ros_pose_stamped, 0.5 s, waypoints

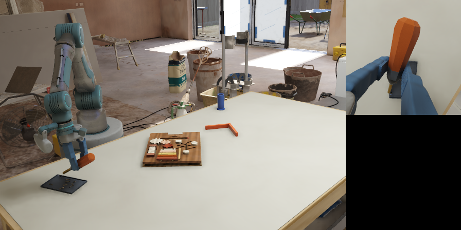R 505 -341 84, 19 4 -98, 20 -98 0, 33. Base. Camera 1688 -878 713, -71 62 -34, 67 74 -5
pose: {position: {x: 0.5051, y: -0.3408, z: 0.0841}, orientation: {x: -0.990, y: -0.102, z: -0.099, w: 0.010}}
gripper: {position: 0.0333}
base: {forward: 0.0000, left: 0.0000, turn_left: 0.000}

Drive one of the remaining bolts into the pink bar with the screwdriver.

pose: {position: {x: 0.5069, y: -0.3402, z: 0.0781}, orientation: {x: -0.991, y: -0.103, z: -0.082, w: 0.008}}
gripper: {position: 0.0195}
